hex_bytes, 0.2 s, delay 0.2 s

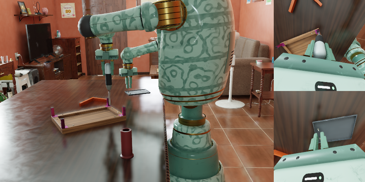R -64 436 1773, 0 100 -2, 93 0 37, 9. L -156 276 1430, 0 100 3, 100 0 -7, 32. Base. Camera 483, -1 26 97, 100 3 0

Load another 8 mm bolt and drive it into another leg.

800800800800800800E94800800800800800800CB6800800800
